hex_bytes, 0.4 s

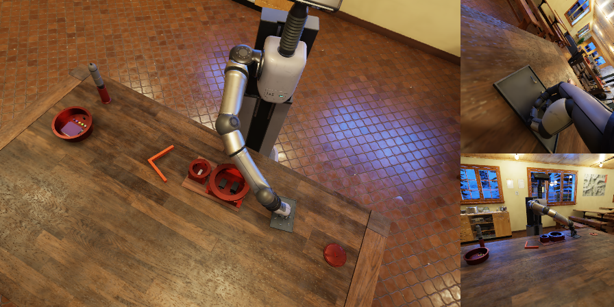R 325 1168 428, -1 100 1, 99 1 -16, 0, tips 15 30 90, 15 48 91, 5 36 62, -8 34 55. Base. Camera 1168, 9 85 52, 100 -10 0

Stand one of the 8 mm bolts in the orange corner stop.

7FB82380175C8007FEFE480281C7F580D7E47EF8018007C78008017D5800800800
